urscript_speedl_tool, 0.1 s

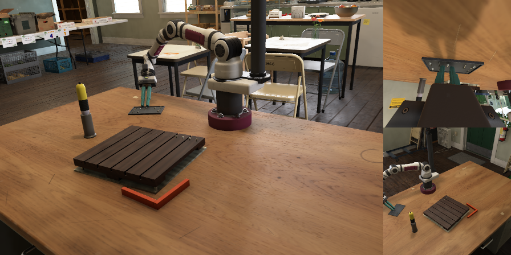R -246 482 1472, -8 70 -71, 99 -1 -12, 12. Camera 506, -3 38 92, 100 7 0

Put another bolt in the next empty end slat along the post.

speedl(in_tool([0.018, -0.004, 0.011, 0.08, -0.01, 0.08]), a=5)
rq_move(216)
